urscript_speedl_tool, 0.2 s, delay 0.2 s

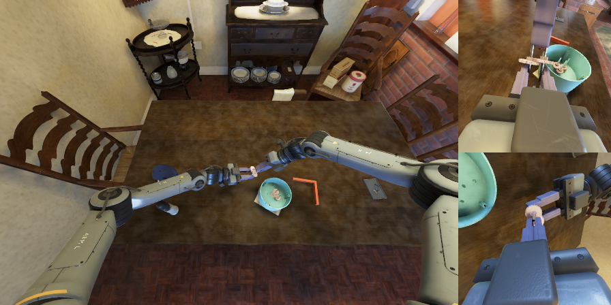R 146 687 278, -64 76 -10, -76 -65 -5, 4. L 108 733 270, 94 31 16, 17 0 -99, 26. Base. Head 0 62. Camera 868, 0 88 47, 100 0 0

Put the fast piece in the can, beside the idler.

speedl(in_tool([0.001, -0.002, -0.005, 0.00, 0.00, 0.00]), a=5) # right
rq_move(254) # right
speedl(in_tool([0.000, 0.001, -0.008, 0.00, 0.00, 0.00]), a=5) # left
rq_move(131) # left
set_base([0.000, 0.000, 0.00])
set_head([0.00, 0.00])
